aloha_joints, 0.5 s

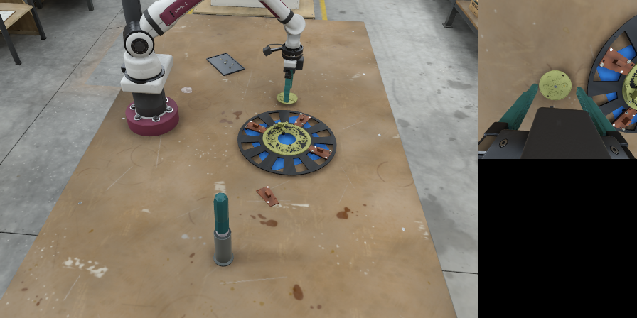R joints -20 51 84 -14 52 14, 446 163 797, 1 0 -100, -12 -99 0, 80. Camera 385 -996 1563, -7 72 -69, 100 10 0
[-0.353, 0.892, 1.459, -0.247, 0.912, 0.238, 1.00]

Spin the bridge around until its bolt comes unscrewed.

[-0.168, 0.748, 1.671, -0.200, 0.795, 0.221, 0.41]
